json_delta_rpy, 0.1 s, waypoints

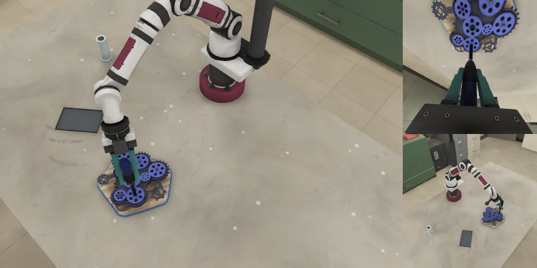R 529 122 152, 25 40 -88, -85 53 0, 30. Camera 731 574 1024, -42 -39 -82, -68 73 0

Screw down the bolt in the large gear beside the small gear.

{"arm": {"position": {"x": 1.5, "y": 1.4, "z": 2.0}, "rotation": {"roll": 0.3, "pitch": -0.1, "yaw": 0.0}, "grip": 0.24}}
